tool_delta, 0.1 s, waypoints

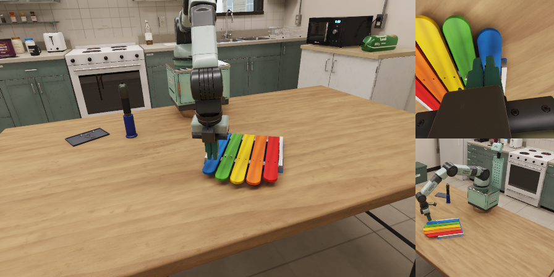R 1 359 647, 4 97 22, -98 0 18, 6. Camera 431, -2 43 90, 100 4 0

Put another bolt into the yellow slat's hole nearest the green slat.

R477445516502489507494
